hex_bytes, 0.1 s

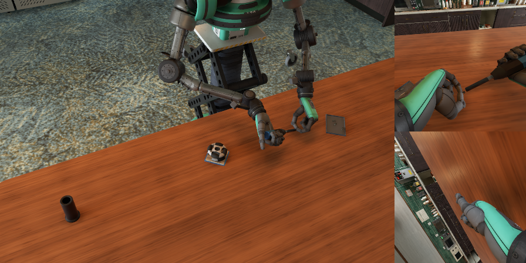R 315 911 907, 62 -42 -67, -8 81 -58, 0, tips 65 95 80, 22 47 79, 5 46 78, -11 43 76, -30 53 79. L 413 1018 1040, -44 84 -33, -61 0 79, 0, tips 18 -40 106, 20 -52 108, 7 -45 63, -10 -43 56, -22 -42 51. Base. Camera 1810, 1 70 71, 100 -2 0

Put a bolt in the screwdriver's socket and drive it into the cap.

7F48017F7800800800FFF800800800800800800800800800800800800800800800800800800800800800FFF800800800800800800800800800800800800800800800800800800
